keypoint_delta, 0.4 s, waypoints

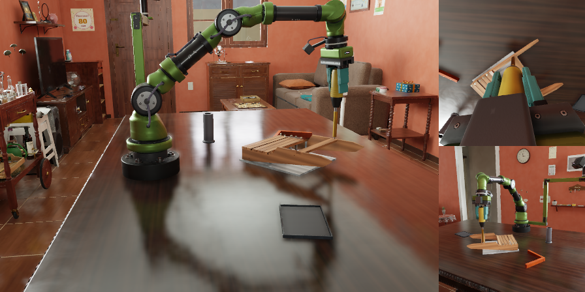R 360 152 1196, 13 99 5, 36 0 -93, 37. Camera 382, 0 27 96, 100 2 0

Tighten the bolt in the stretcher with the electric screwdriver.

R502499499504501489497501508
